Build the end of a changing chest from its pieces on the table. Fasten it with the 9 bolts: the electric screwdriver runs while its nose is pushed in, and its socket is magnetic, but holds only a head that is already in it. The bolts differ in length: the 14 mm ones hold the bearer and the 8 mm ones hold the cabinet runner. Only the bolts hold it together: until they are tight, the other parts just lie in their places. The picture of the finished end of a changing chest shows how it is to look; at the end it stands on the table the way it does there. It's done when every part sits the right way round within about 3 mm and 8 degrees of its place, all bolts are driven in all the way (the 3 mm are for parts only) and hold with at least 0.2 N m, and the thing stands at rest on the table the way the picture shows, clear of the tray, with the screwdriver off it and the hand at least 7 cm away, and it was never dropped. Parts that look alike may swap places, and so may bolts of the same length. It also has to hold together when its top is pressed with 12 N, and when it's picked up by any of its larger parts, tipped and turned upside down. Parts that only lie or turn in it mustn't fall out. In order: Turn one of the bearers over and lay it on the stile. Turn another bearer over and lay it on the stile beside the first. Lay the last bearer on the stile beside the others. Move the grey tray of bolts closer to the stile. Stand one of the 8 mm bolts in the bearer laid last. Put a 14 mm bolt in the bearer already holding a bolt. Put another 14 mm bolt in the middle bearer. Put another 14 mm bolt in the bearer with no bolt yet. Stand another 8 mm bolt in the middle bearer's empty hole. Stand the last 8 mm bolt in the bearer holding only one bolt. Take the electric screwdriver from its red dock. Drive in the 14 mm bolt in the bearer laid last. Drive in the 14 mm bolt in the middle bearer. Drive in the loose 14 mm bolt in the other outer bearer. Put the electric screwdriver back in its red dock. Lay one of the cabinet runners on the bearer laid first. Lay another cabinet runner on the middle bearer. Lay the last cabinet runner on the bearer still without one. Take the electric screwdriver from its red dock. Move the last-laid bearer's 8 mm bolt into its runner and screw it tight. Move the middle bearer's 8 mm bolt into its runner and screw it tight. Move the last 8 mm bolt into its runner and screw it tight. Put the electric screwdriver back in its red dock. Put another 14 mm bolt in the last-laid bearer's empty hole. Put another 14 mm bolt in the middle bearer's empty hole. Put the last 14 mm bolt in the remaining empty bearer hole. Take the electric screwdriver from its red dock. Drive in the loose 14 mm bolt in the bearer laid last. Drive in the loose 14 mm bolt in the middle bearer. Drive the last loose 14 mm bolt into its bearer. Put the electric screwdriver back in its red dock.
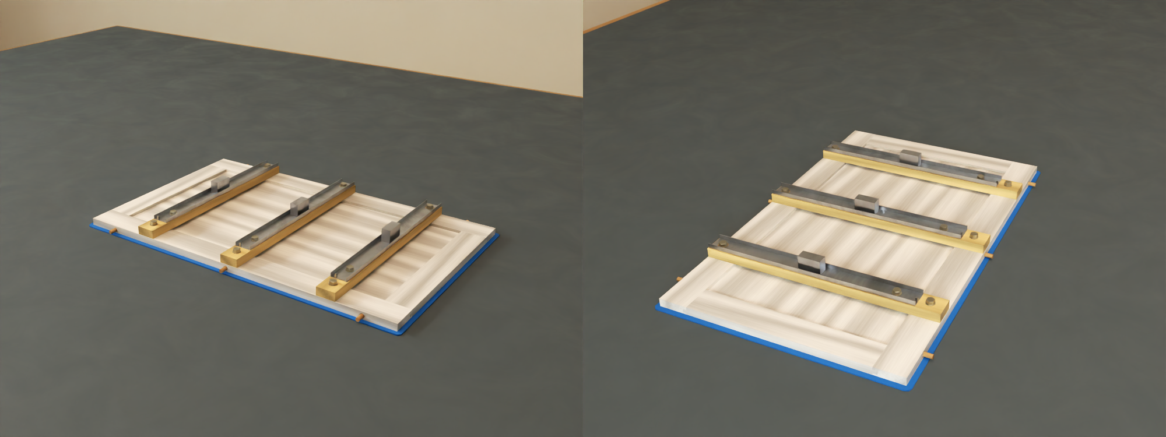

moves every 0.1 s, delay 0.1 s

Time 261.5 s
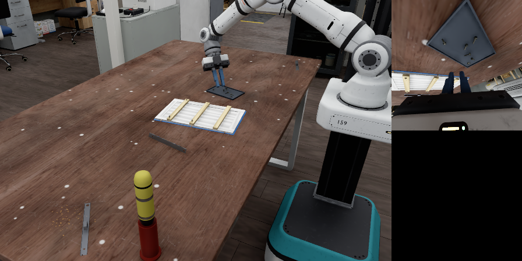C530 R528636582519575437598491519013e575539569

R515510532481510503500
R510510523486507503500
R507510514492504502500
R503507507496502501500
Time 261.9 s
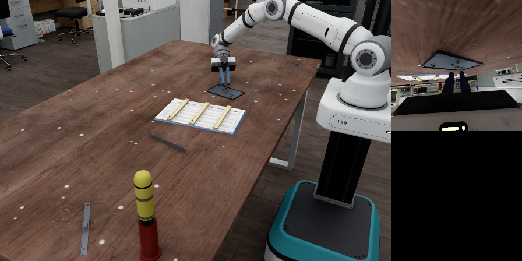C530 R534640595506556417600498506013e581556584

R501503502
hold
hold
hold
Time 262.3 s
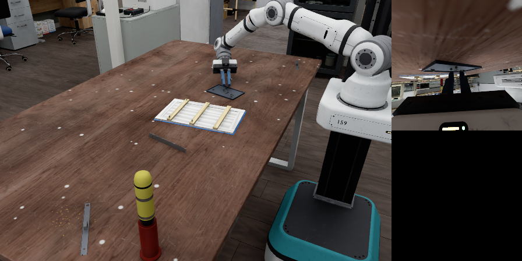C530 R535642597504553415600499504013e582560586

hold
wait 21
R500501501
R500503502
R500505502
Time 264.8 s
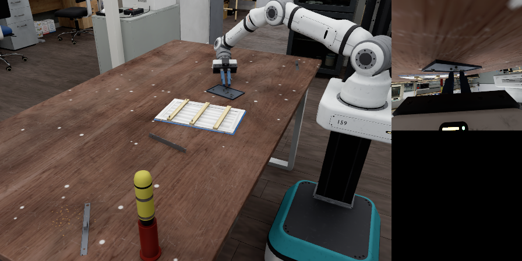C530 R535642597504553415600499504013e582560586

R500505501
R501504500
R501504500
R500503500
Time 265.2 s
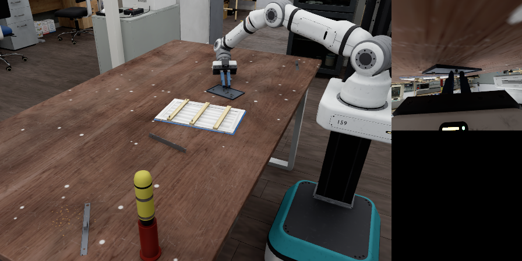C530 R535644598504553415600499504013e582562587

R499502500
R499501500
hold
hold
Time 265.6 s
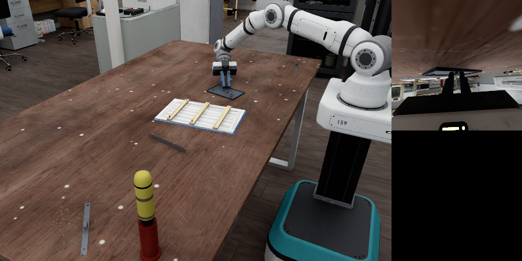C530 R535645598504553415600499504013e582563587

R500500500500500500496
hold
R500500500500500500496
R500499500500500500497
R500499500500500500497
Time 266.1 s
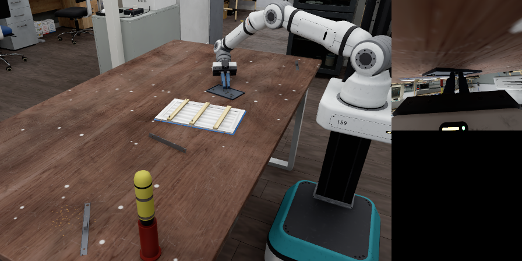C530 R535645598504553415600499504008e582563587

hold
hold
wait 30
R500496498501500499500
R500490496502500498500
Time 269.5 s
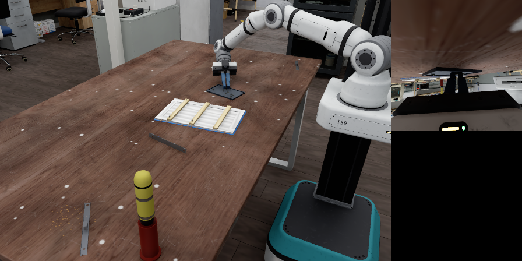C530 R535645598504553415600499504006e582563587

R497484486506499492500
R494482475512498485500
R491483464517497480500
R490486459520497479500
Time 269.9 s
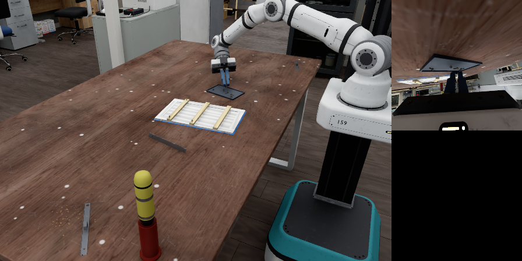C530 R534640593511559420599488504006e580553582

R489490457523497480500
R489493456526496482500
R490494454527495486500
R492494452527495489500
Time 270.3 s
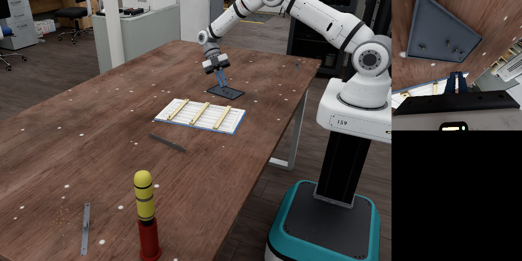C530 R530635575533575442591460500006e571537564

R492494453527495493500
R491496456527495496500
R491498458527494499500
R493500457526494502500
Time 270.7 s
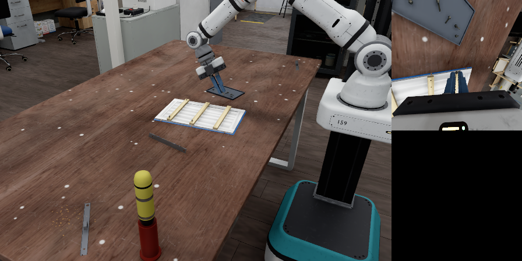C530 R526633556545586476587451488006e567525542

R493500454524494506500
R491501453522494509500
R491502451520493511500
R492504450518493513500
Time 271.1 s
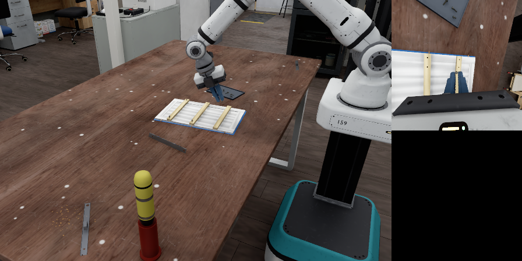C530 R523634538540591511591463481006e567516521

R492504450515493515500
R492505452511494516500
R491506458507495515500
R492507466505496513500
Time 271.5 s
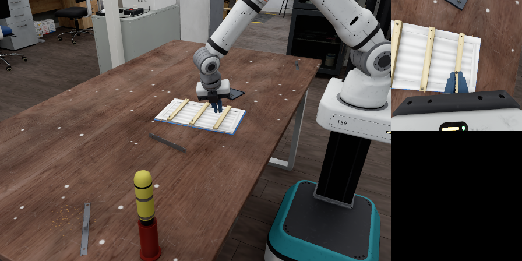C530 R520635518519592534598486484006e571512503

R494508477503497508500
R497509486501498504500
R499507493500499502500
hold
